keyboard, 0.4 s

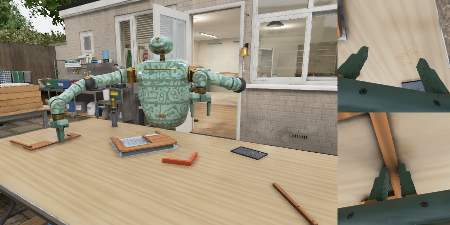R -647 404 1333, 1 100 0, 84 -1 -54, 19. L 170 260 1275, 0 100 0, 96 0 29, 86. Base. Camera 1182, 0 19 98, 100 2 0

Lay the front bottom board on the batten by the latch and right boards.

R> d10 r41 w1 q4 x10
